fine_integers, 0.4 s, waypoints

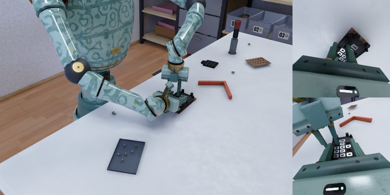R 473 46 804, -9 96 -26, 100 10 0, 56. L 432 74 792, 0 0 -100, 88 48 0, 28. Base. Camera 1016 -773 1446, -55 62 -55, 75 66 0
47287,4644,80427,-13180,-14539,-10102,5627,43205,7431,79239,16059,26957,-20,2800,0,0,0

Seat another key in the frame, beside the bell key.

48729,4999,80080,-12900,-14703,-9912,7708,43187,7509,79288,16059,26954,-21,2800,-1,23,0
